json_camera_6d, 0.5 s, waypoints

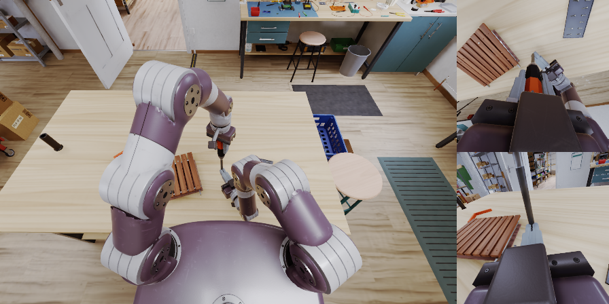R -25 95 913, -48 -65 58, 87 -41 27, 2. L -28 -17 767, -1 56 83, 89 38 -25, 31. Base. Camera 1693, 0 -55 -83
{"right": {"position": [-0.025, 0.095, 0.913], "rotation": [-0.059, -0.638, -0.768, 0.873, -0.405, 0.270], "gripper": 0.002}, "left": {"position": [-0.028, -0.017, 0.767], "rotation": [0.454, -0.732, 0.508, 0.891, 0.382, -0.246], "gripper": 0.031}, "base": [0.000, 0.000, 0.000]}

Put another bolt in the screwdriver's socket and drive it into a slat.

{"right": {"position": [-0.026, 0.095, 0.912], "rotation": [-0.058, -0.634, -0.771, 0.873, -0.408, 0.269], "gripper": 0.000}, "left": {"position": [-0.028, -0.019, 0.765], "rotation": [0.456, -0.736, 0.501, 0.890, 0.379, -0.252], "gripper": 0.000}, "base": [0.000, 0.000, 0.000]}
